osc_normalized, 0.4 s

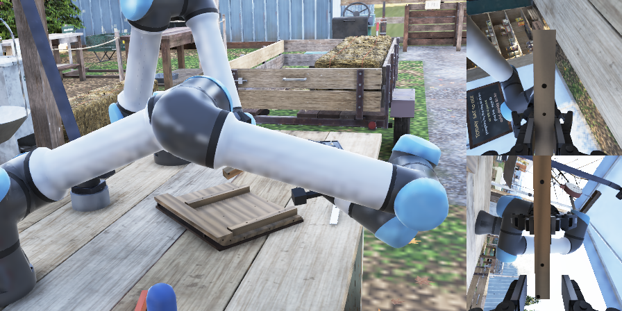R 580 -61 192, -79 54 29, 8 -37 92, 36. L 487 -62 197, 78 -55 -31, -9 38 -92, 18. Camera 804 -1100 524, -32 90 -30, 95 32 -5

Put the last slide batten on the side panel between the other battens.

[0.130, -0.092, -0.045, 0.000, 0.000, 0.000, 0.16, -0.120, 0.122, -0.179, 0.214, 0.395, 0.065, 1.00]
